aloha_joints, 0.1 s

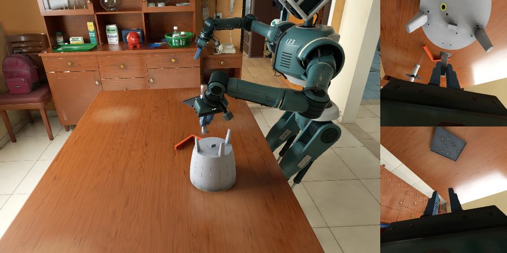R joints 110 70 -102 106 -101 79 -126, 510 -381 270, 40 -12 -91, 29 96 0, 25. L joints 67 64 -56 82 -80 86 127, 519 362 217, 17 -42 -89, 93 37 0, 14. Torso joints 377. Base. Camera 595 1305 716, -2 -88 -48, -100 3 -3
[1.176, 1.119, -0.973, 1.426, -1.389, 1.497, 2.210, 0.13, 1.922, 1.214, -1.785, 1.842, -1.769, 1.382, -2.207, 0.22, 0.377, 0.000, 0.000, 0.000]

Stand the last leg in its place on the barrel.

[1.171, 1.120, -0.975, 1.428, -1.390, 1.492, 2.207, 0.00, 1.922, 1.213, -1.785, 1.841, -1.769, 1.382, -2.207, 0.22, 0.377, 0.000, 0.000, 0.000]
